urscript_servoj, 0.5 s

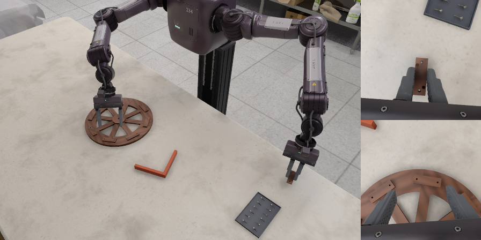R joints 77 16 -82 71 -60 -14 87, 620 49 841, 32 36 -88, 76 -65 1, 76. L joints 63 113 -93 84 -40 15 87, 289 716 813, 36 11 -92, 29 -96 0, 18. Torso joints 652. Base. Camera 1026 895 1739, -49 -51 -70, -71 70 -1
servoj([1.3504, 0.2783, -1.4282, 1.2368, -1.0537, -0.2411, 1.5224]) # right
rq_move(79) # right
servoj([1.1025, 1.9706, -1.6181, 1.4708, -0.6985, 0.2629, 1.5156]) # left
rq_move(213) # left
set_torso([0.652])
set_base([0.000, 0.000, 0.0000])

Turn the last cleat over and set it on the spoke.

servoj([1.2830, 0.7768, -1.3681, 1.7922, -0.8434, 0.0857, 0.9340]) # right
servoj([0.9673, 1.9618, -1.3760, 1.6342, -0.9304, 0.4607, 0.9283]) # left
rq_move(254) # left
